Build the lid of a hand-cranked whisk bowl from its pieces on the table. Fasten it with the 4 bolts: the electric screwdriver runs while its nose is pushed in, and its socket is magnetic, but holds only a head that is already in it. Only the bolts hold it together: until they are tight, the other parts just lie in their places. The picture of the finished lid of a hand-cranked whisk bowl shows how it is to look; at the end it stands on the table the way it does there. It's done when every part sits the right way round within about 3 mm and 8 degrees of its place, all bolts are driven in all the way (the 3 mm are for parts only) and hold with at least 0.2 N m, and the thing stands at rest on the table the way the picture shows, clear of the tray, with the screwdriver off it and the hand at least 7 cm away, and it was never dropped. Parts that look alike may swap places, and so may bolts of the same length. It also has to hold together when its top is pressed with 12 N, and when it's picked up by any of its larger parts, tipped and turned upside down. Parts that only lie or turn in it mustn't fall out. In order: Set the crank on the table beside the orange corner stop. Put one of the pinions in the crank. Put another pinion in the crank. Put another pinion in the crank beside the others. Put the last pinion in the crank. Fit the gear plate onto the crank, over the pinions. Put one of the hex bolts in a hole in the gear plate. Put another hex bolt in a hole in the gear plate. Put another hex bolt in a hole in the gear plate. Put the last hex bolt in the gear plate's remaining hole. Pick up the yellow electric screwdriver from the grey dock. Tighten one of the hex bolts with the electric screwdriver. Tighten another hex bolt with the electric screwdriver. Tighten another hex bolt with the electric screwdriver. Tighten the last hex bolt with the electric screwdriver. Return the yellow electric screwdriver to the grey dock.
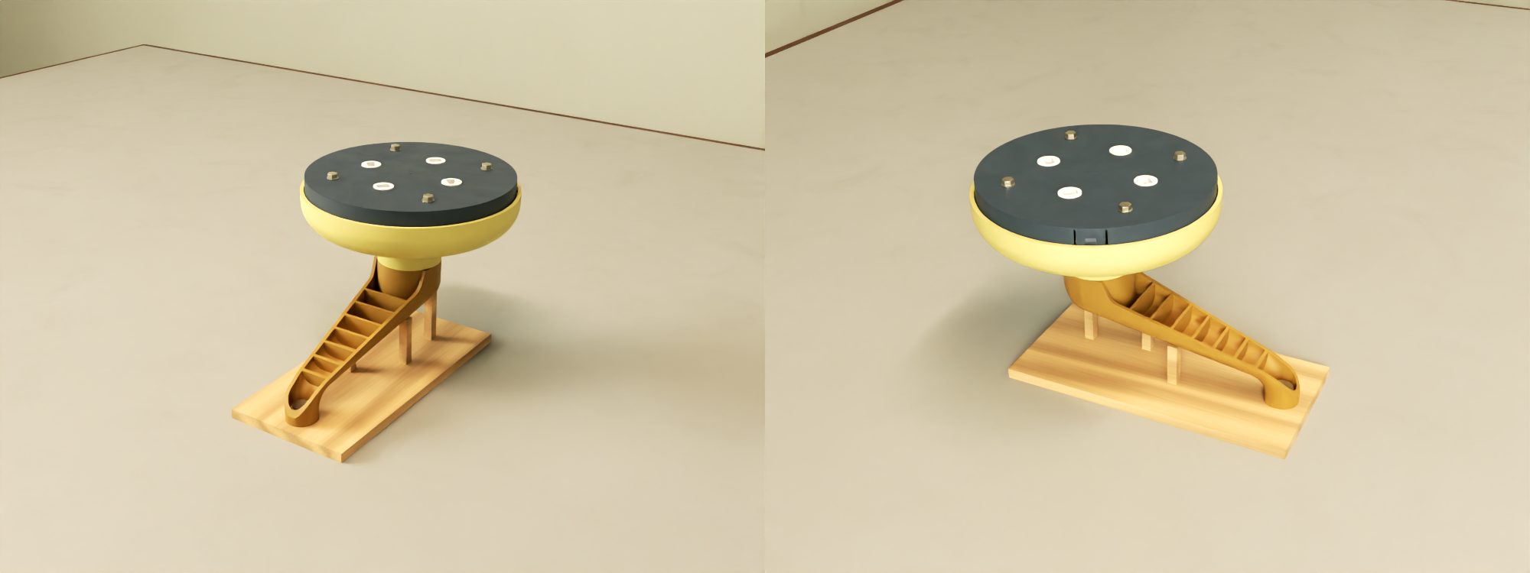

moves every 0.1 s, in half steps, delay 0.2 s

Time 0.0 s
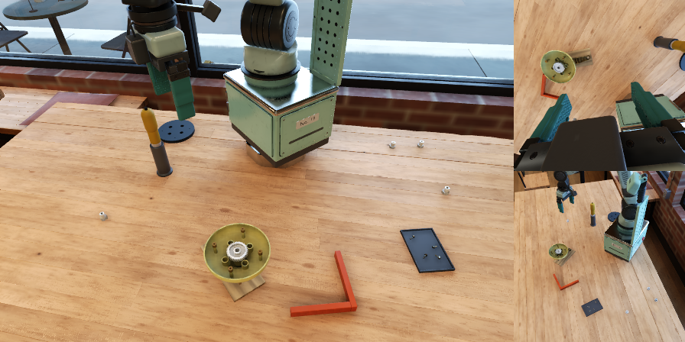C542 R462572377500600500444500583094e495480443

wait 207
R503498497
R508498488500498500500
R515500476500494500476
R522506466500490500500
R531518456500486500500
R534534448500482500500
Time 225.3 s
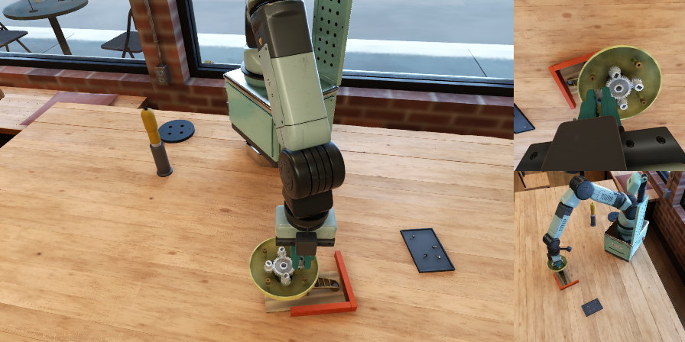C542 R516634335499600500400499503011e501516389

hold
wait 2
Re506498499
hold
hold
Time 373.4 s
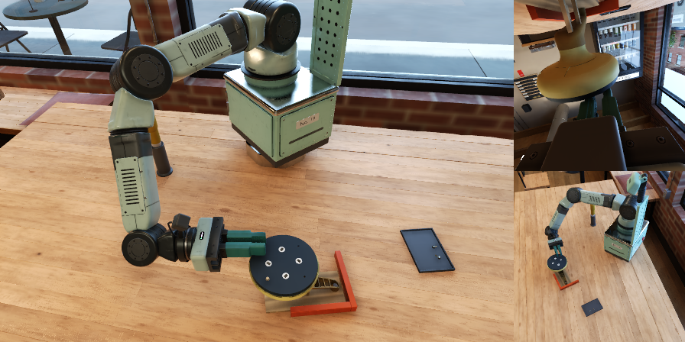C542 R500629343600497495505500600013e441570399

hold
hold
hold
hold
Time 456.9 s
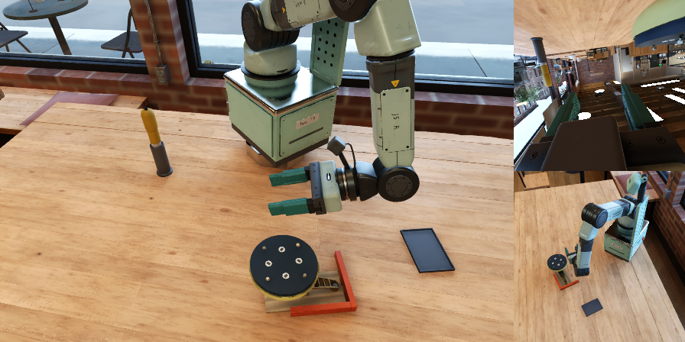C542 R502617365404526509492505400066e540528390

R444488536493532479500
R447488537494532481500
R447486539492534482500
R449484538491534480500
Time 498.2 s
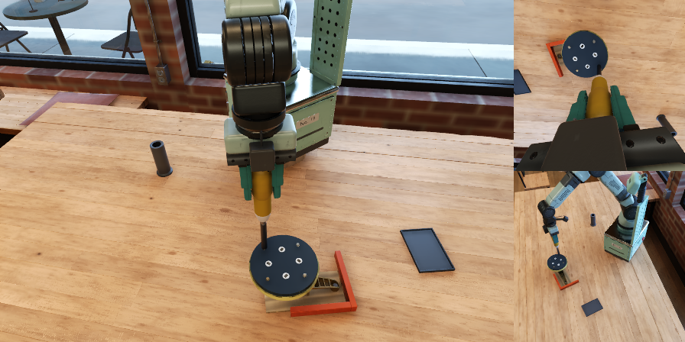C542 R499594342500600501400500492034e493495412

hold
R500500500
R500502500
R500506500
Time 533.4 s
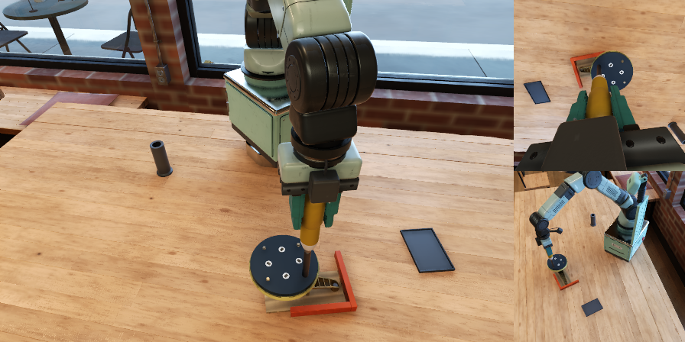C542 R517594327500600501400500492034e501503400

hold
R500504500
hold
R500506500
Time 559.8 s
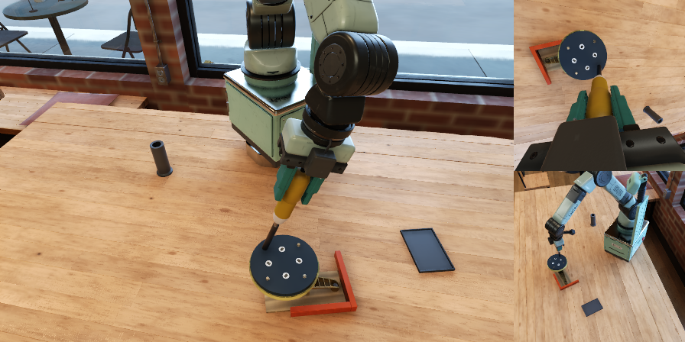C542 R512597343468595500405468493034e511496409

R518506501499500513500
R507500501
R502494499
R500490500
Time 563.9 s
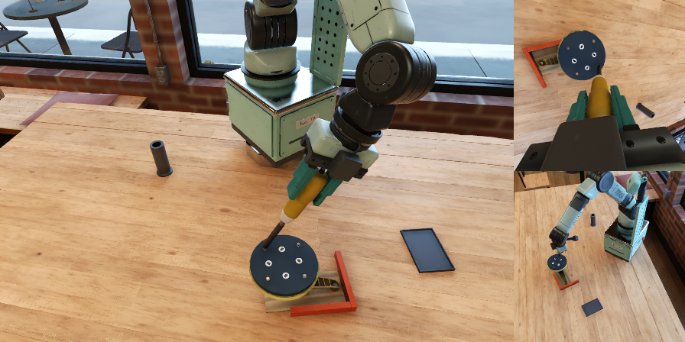C542 R516598343457590500410457493034e519498407

R475468469501500478500
R466468458501500473500
R459472453501500467500
R458476451502500464500
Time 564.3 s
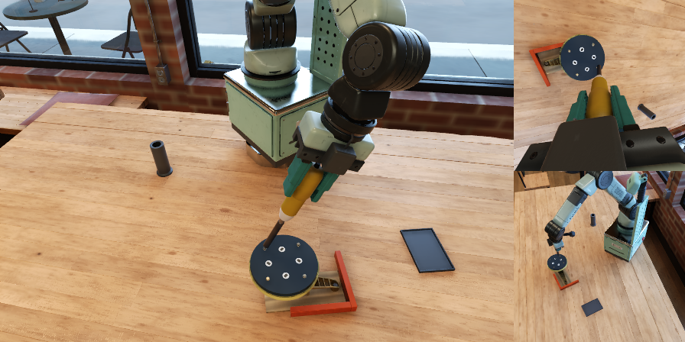C542 R513592340465594500406465493034e514497408

R459482453501500467500
R463484457500500471500
R473490468499500478500
R483494481501500487500
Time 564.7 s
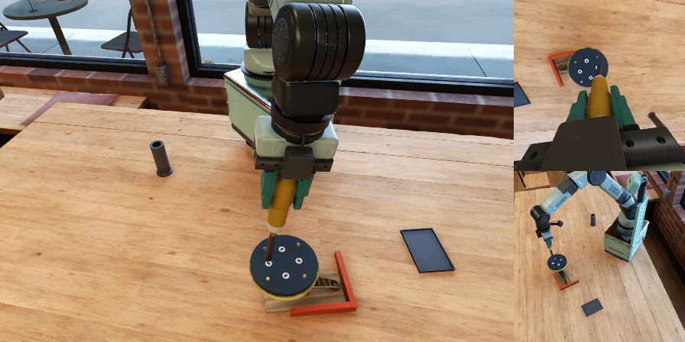C542 R505587330489599501401489493034e502499405

R494498492499500494500
hold
hold
hold
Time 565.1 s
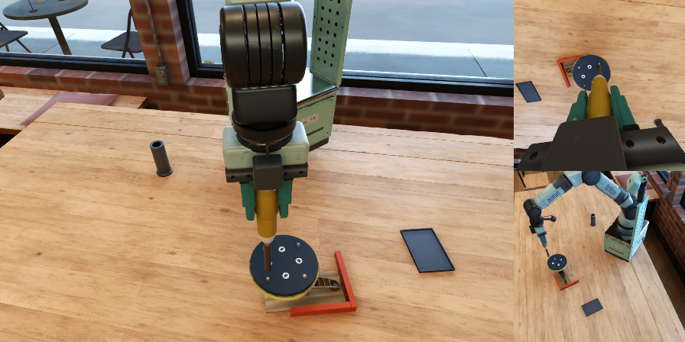C542 R501586325500600501400500493034e495502402

hold
R500498500
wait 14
R500502500
R499510503
R499518503
R498526505
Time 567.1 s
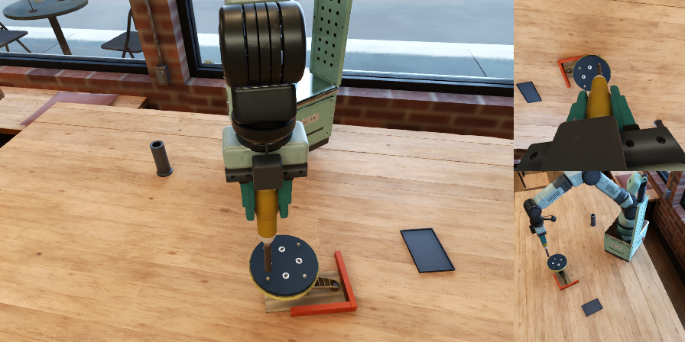C542 R501586325500600500400500493034e496502402

R500528504
R499522503
R500512500
hold
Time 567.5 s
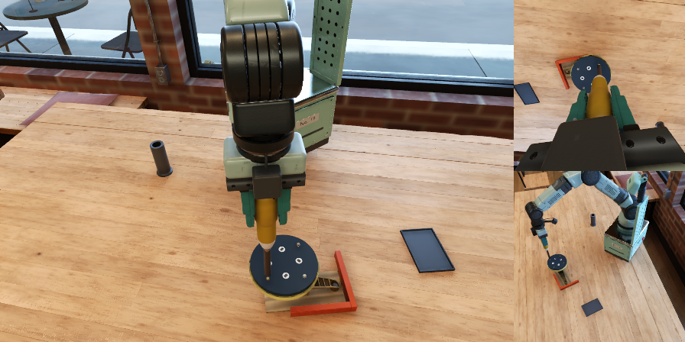C542 R501591326500600500400500493034e495503402

hold
hold
hold
hold
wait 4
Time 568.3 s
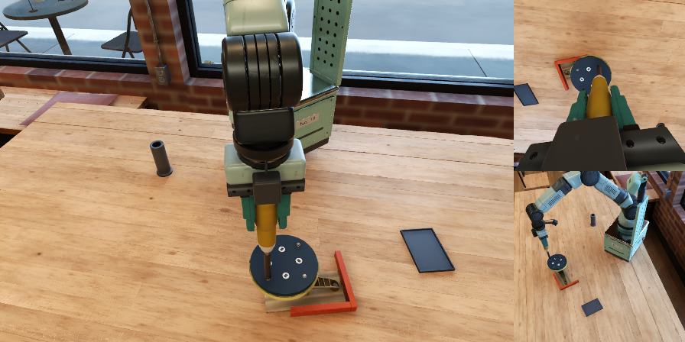C542 R501593326500600500400500493034e495503401

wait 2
R500500500
R500504500
R500508500
R500508500
R500504500
R501506502
R501508502
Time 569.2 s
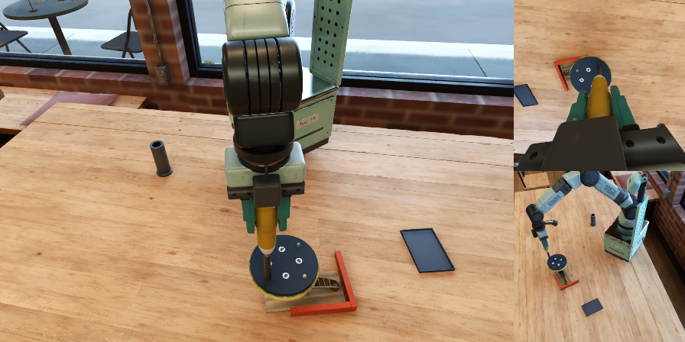C542 R501594326500600500400500493034e495504401

hold
R500506500
R500508500
hold
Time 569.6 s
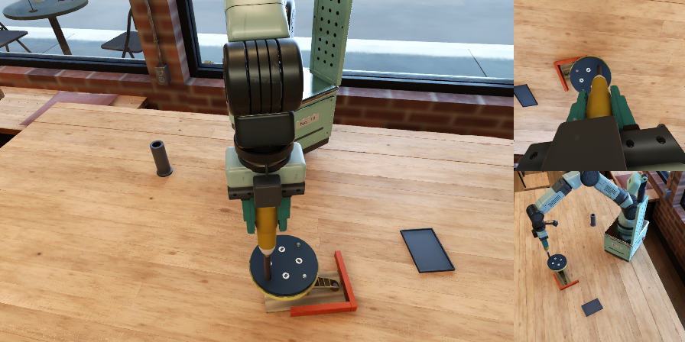C542 R501595326500600500400500493034e495504401

R501508502
R500508500
hold
R500508500
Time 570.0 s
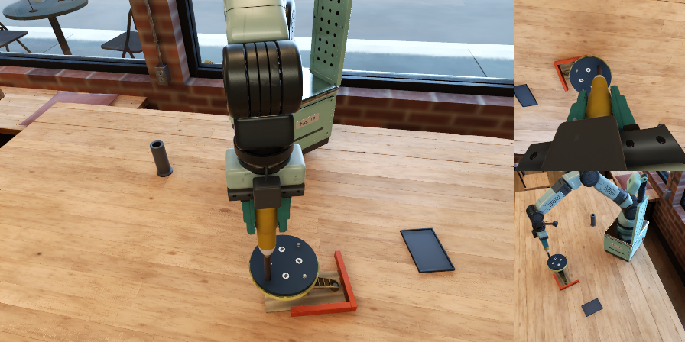C542 R501595326500600501400500493034e495504401

R500510500
hold
R500510500
hold
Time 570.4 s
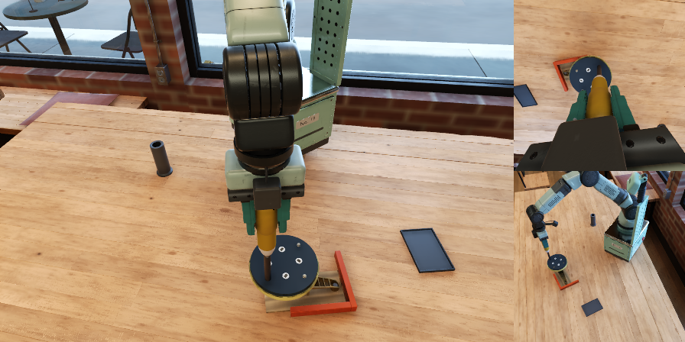C542 R501595326500600501400500493034e495504400

hold
R500510500
hold
hold
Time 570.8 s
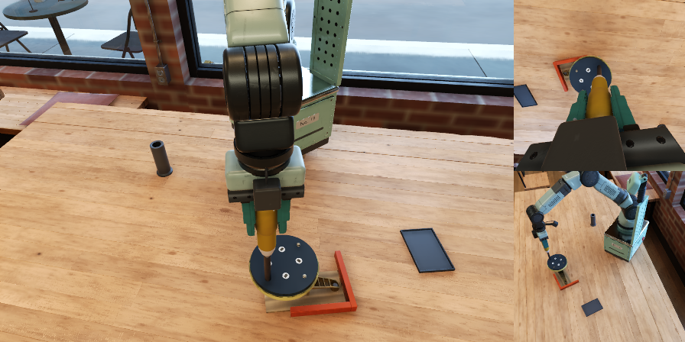C542 R501596326500600501400500493034e495504400

hold
R500510500
hold
R500512500
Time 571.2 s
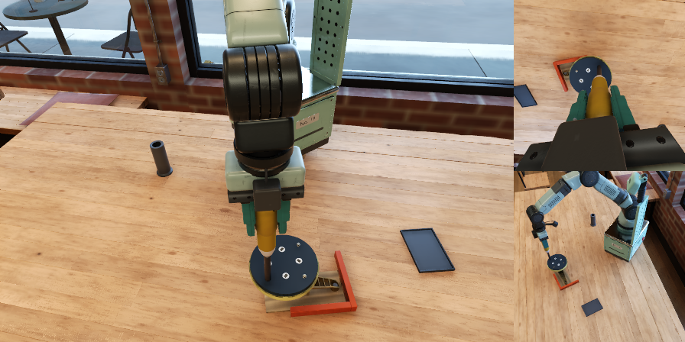C542 R501596326500600501400500493034e495504400

hold
hold
hold
hold
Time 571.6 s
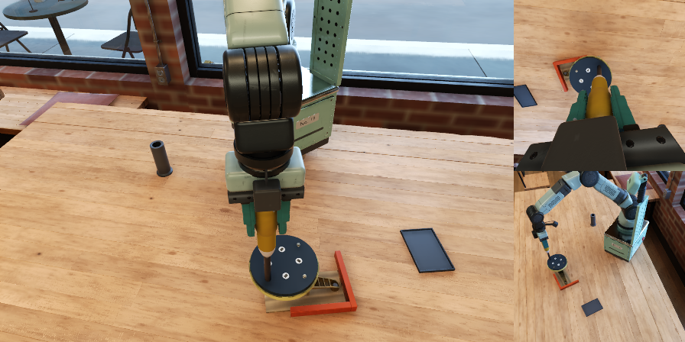C542 R501596326500600501400500493034e495504400

hold
hold
hold
R500512500
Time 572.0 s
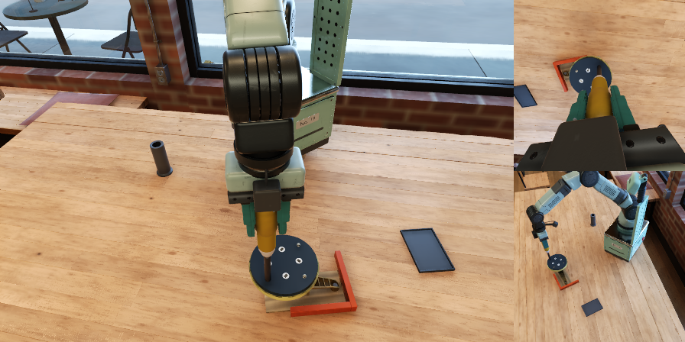C542 R501596326500600501400500493034e495504400

hold
hold
hold
R501512502
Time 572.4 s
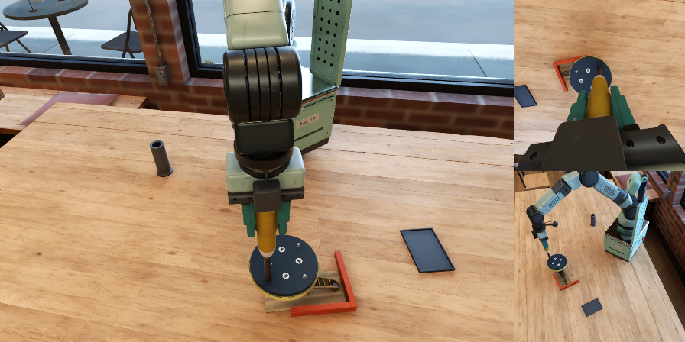C542 R501596326500600501400500493034e495504400

hold
R500512500
R500512500
hold
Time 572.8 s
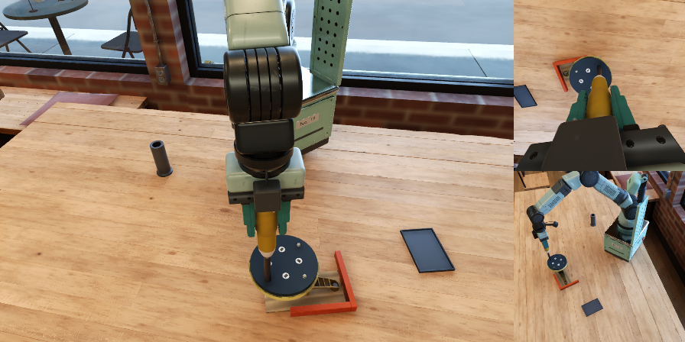C542 R501596326500600501400500493034e495504400

hold
hold
hold
hold
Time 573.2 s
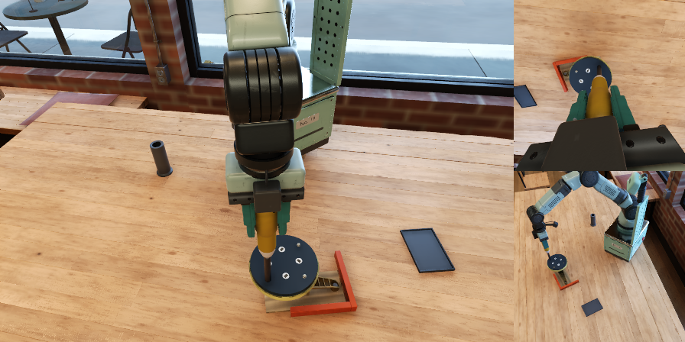C542 R501597326500600501400500493034e495504400

R500512500
hold
R500514500
hold
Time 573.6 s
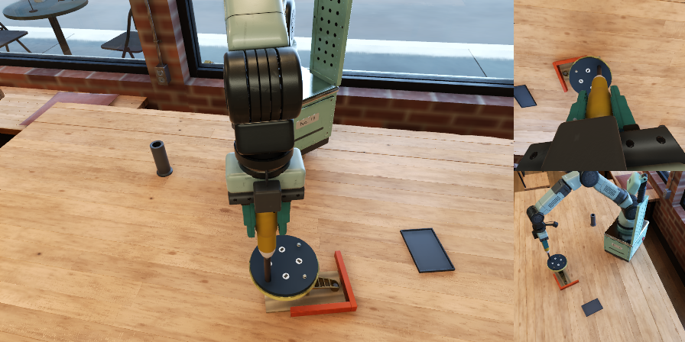C542 R501597326500600501400500493034e495504400

hold
R501514502
hold
hold
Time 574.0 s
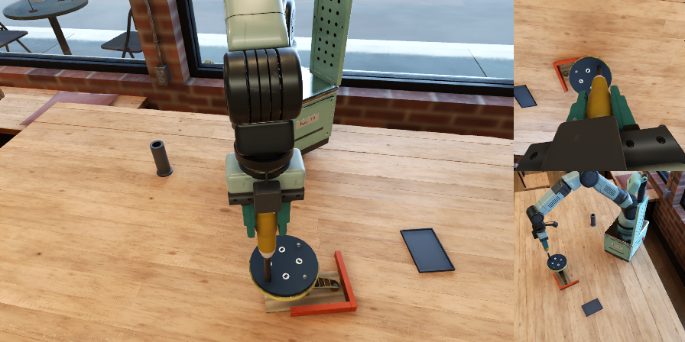C542 R501597326500600501400500493034e495505400

hold
hold
hold
hold
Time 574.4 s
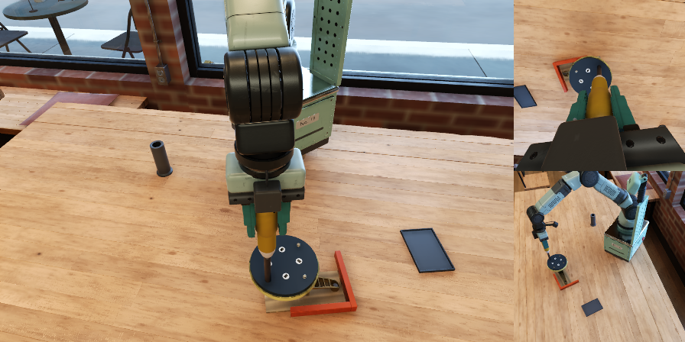C542 R501597326500600501400500493034e495504400

hold
hold
hold
R500512500
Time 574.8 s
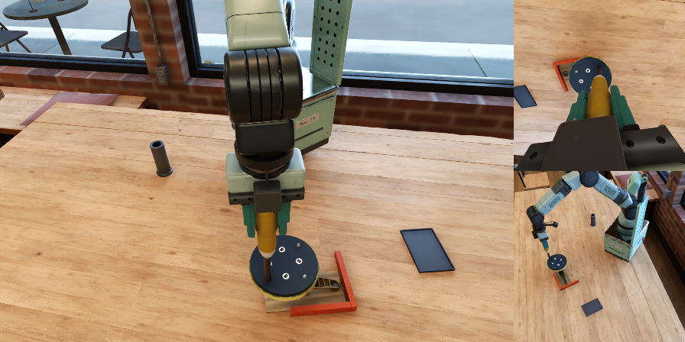C542 R501597326500600501400500493034e495504400

R500506500
R500496500
R504494500499500503500
R512500501499500507500
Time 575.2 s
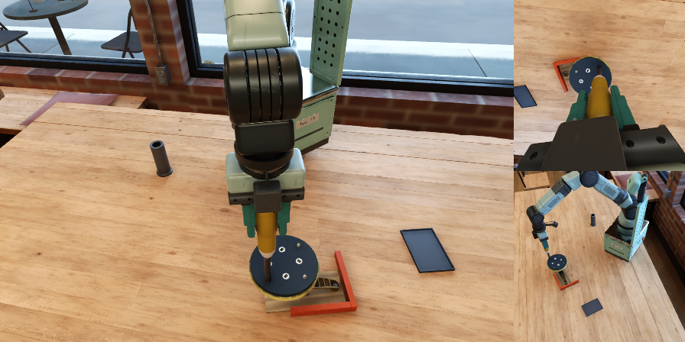C542 R501597326500600501400500493034e495504400

R521502502499500513500
R528502503498500521500
R532504503497500523500
R532506503499500522500
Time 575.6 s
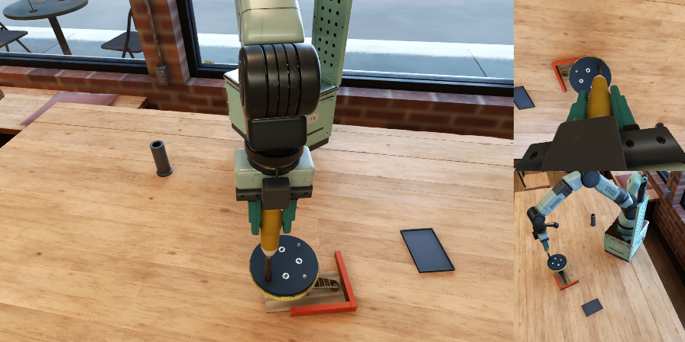C542 R503596326494600500400495493034e498504400

R529506502499500522500
R531508501499500522500
R532510503497500523500
R529510502497500523500
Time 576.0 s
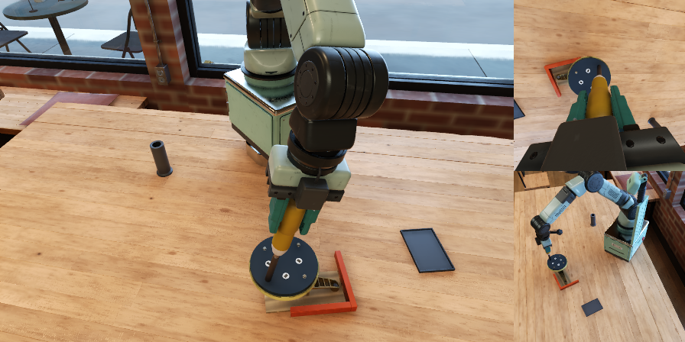C542 R509596327478597499403478493034e509504400

R528510503498500521500
R522510501499500518500
R513504501
R507498501500500504500
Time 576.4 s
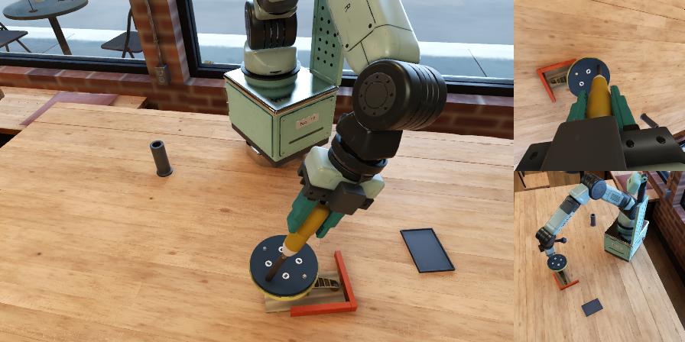C542 R516598327461592498408461494034e519507398

R500494500
R500490500
hold
hold
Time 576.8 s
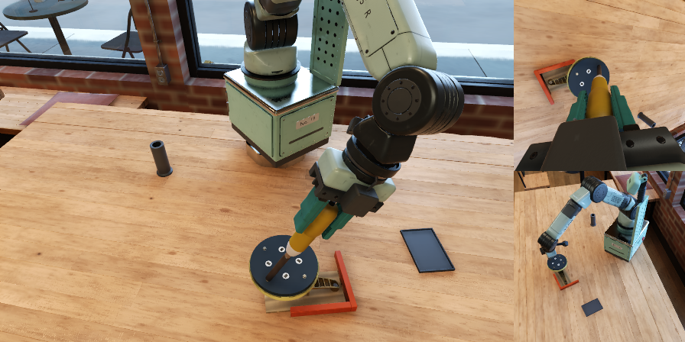C542 R518599327456590497410456494034e522508398

hold
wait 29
R500496500
R500492500
R501484502499500498500
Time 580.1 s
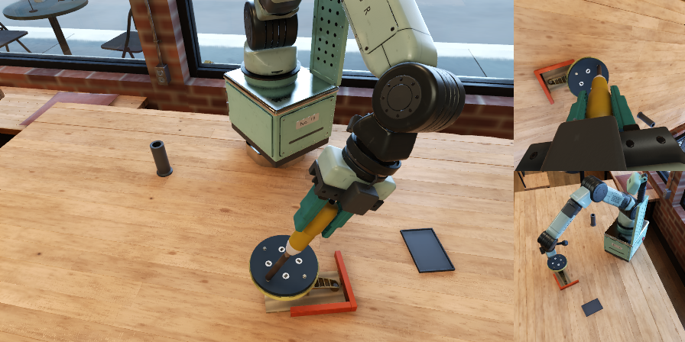C542 R517598327457590497410456494034e522507398

R500476509501500493500
R499470518502500486500
R498466529501500478500
R499468538501500469500
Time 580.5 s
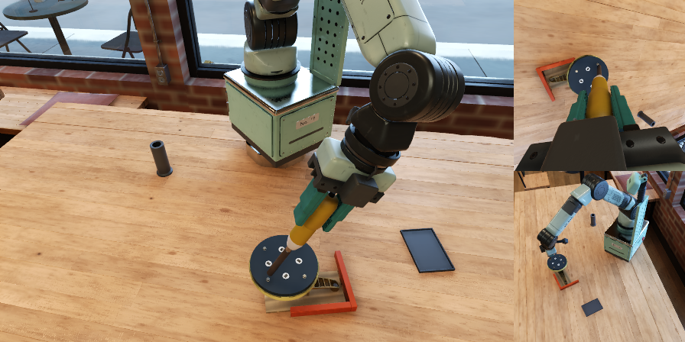C542 R517595328459591498409458494034e521506400

R495470544502500464500
R494474544503498463500
R495480542503498468500
R495486533503500472500
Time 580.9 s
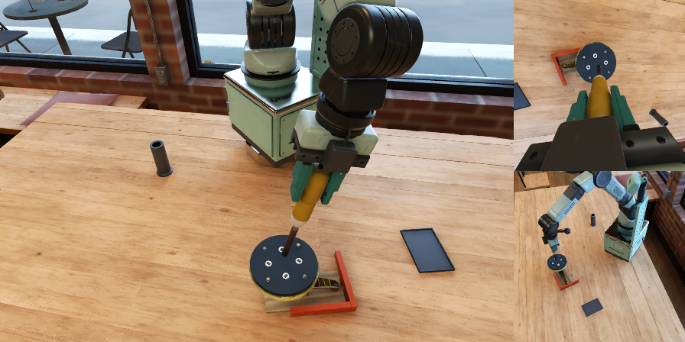C542 R517589336481598498402481493034e512497408

R497490523502500479500
R498492514501500487500
R500496509502500495500
hold
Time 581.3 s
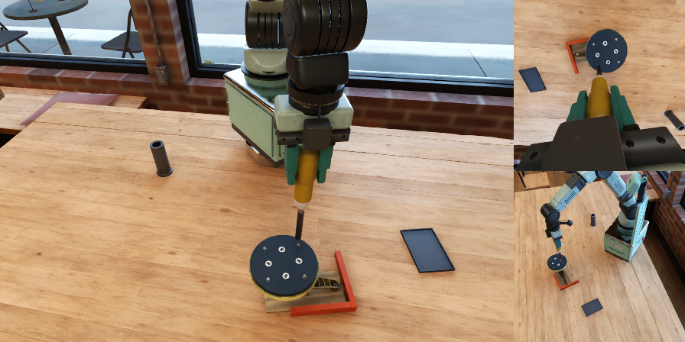C542 R516586343499600500400499492034e504492415

hold
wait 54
R500500500
R500506500
R499514503
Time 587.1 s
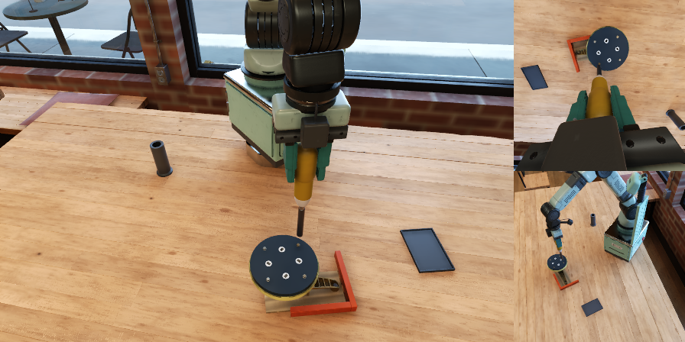C542 R516586343500600500400500493034e503491415

R499524503
R499530503499500498500
R499528503
R501516502
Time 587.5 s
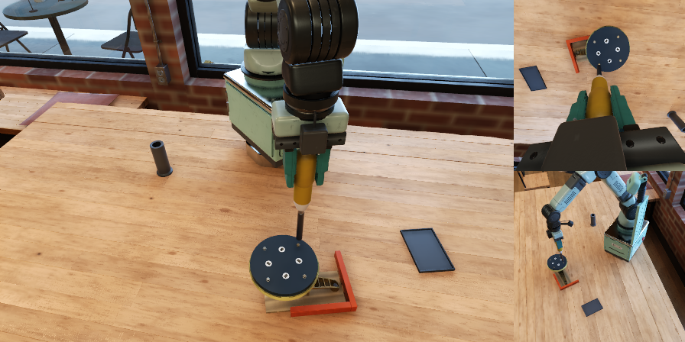C542 R516590344500600500400500493034e503492414

hold
R500500500
hold
hold
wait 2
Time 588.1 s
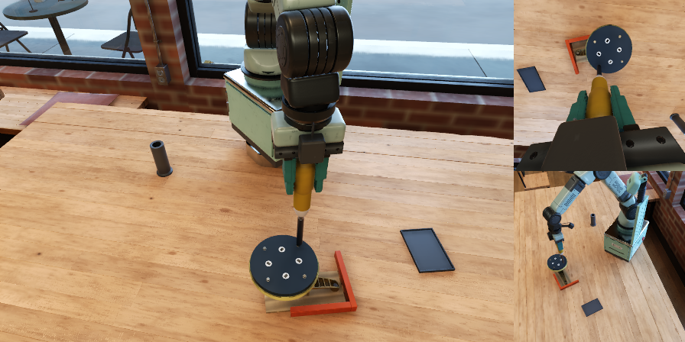C542 R516593344501600500400501493034e502493413

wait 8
R497498499501500497500
R495500498
R496502500
R500504500
R500506500
R500506500
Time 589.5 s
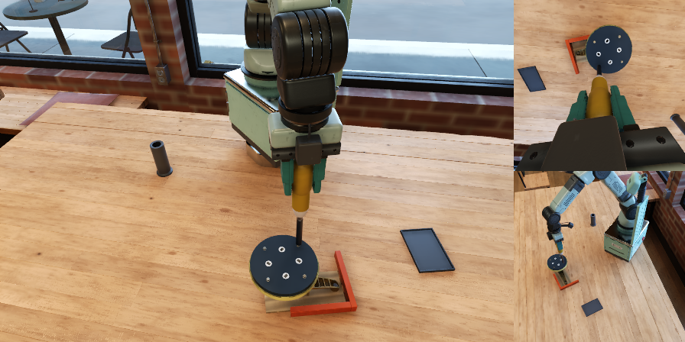C542 R515593344502600500400502493034e502493413

R500506500
R500506500
R500504500
R500506500
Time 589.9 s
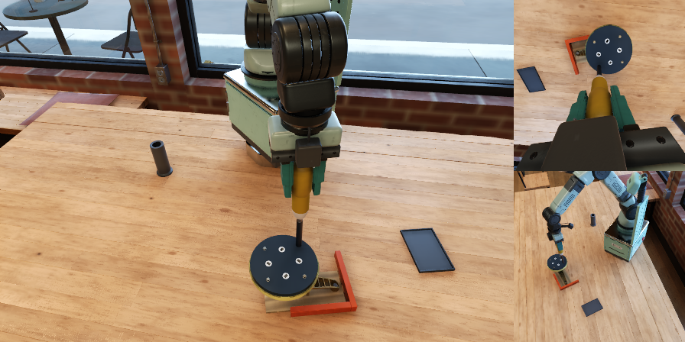C542 R515595344502600501400502493034e502494412

hold
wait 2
R500506500
R500508500
R500510500
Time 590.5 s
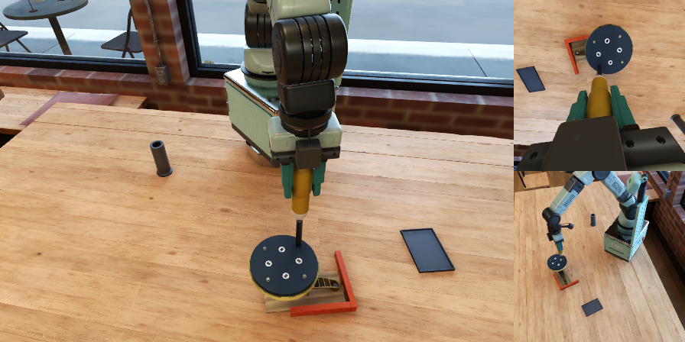C542 R515595344502600501400502493034e502494412

R500510500
R500510500
R500510500
R500510500
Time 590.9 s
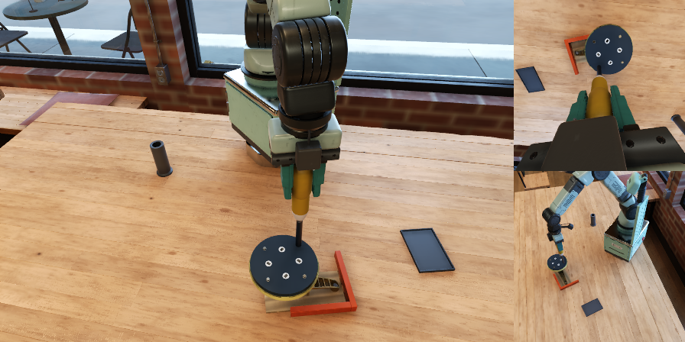C542 R515596344502600501400502493034e502494411

hold
hold
R500510500
hold
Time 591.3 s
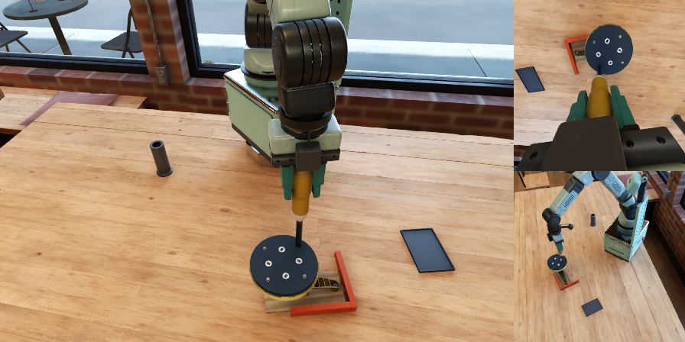C542 R515596344502600501400502493034e502494411

hold
R500510500
hold
R500510500
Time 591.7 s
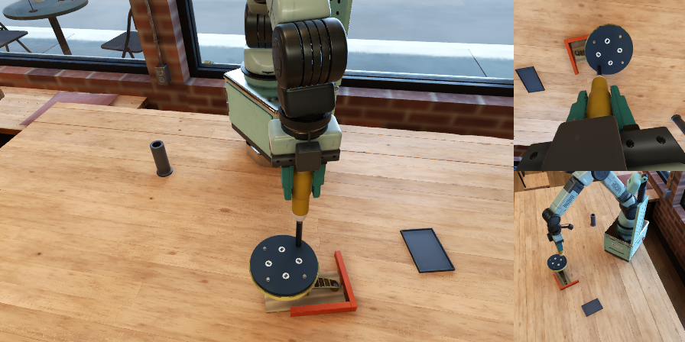C542 R515596344502600501400502493034e502494411

hold
R500510500
hold
R500510500
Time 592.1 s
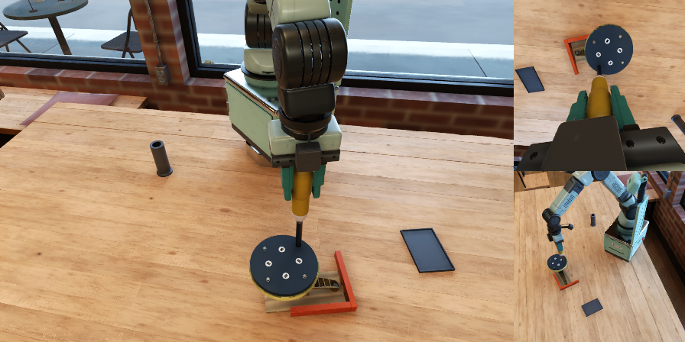C542 R515596344502600501400502493034e502494411

hold
R500512500
hold
hold
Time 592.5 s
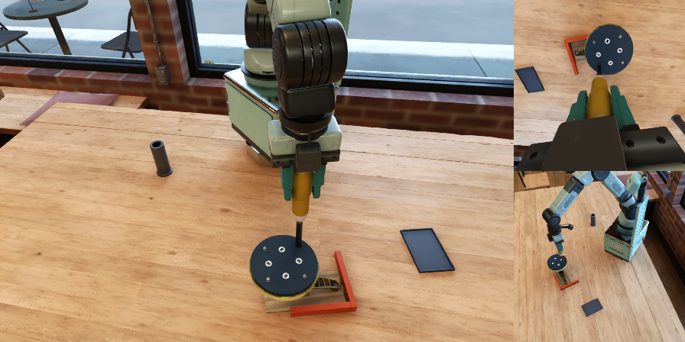C542 R515596344502600501400502492034e502494411

R500512500
hold
hold
R500512500
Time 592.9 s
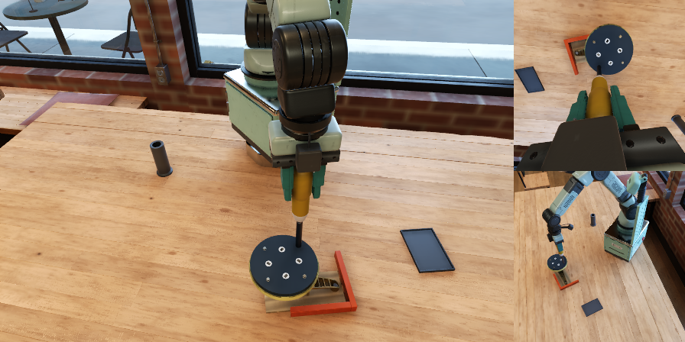C542 R515596344502600501400502492034e502494411

hold
R500514500
hold
hold
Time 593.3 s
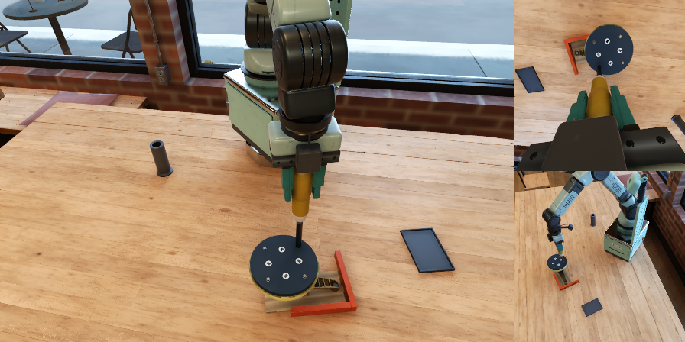C542 R515596344502600501400502492034e502494411

hold
hold
Re482504495
hold
